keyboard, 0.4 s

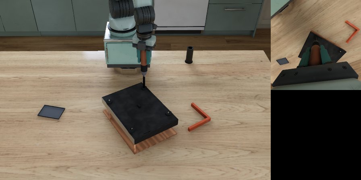R 32 768 1131, 1 100 0, 94 -1 -34, 32. Camera 1033, -1 64 77, 100 1 0

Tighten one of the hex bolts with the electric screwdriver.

> d1 f1 s2 x32
